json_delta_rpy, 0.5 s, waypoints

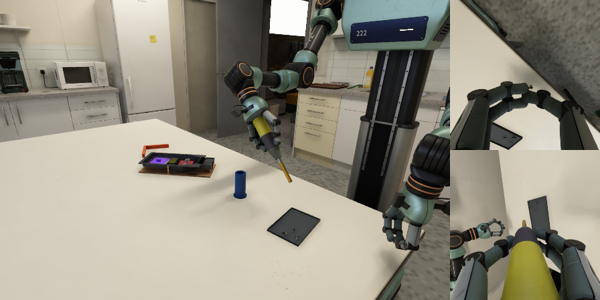R 586 -72 988, 1 64 -77, -1 -77 -64, 28, tips 0 -24 145, 12 21 146, -12 22 146. L 509 260 811, 0 -12 -99, 76 64 -8, 0, tips 0 4 129, 12 -3 130, -12 -2 129. Base. Camera 1120 376 1221, -59 -73 -35, -78 63 0

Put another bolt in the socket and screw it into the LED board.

{"right": {"position": {"x": -1.3, "y": 2.0, "z": 2.0}, "rotation": {"roll": -0.1, "pitch": -0.1, "yaw": 0.0}, "grip": 0.11, "thumb": {"thumb_x": 0.0, "thumb_y": 22.0, "thumb_z": -8.0}, "index": {"index_x": 0.0, "index_y": -20.7, "index_z": -8.6}, "middle": {"middle_x": 0.0, "middle_y": -17.8, "middle_z": -6.6}}, "left": {"position": {"x": -1.1, "y": 1.7, "z": 0.1}, "rotation": {"roll": 0.0, "pitch": 0.0, "yaw": 0.1}, "thumb": {"thumb_x": 0.0, "thumb_y": -4.0, "thumb_z": -3.0}, "index": {"index_x": 0.0, "index_y": 3.9, "index_z": -2.4}, "middle": {"middle_x": 0.0, "middle_y": 3.3, "middle_z": -1.3}}, "base": {"forward": 17.0, "left": -25.3, "turn_left": 0.0}}
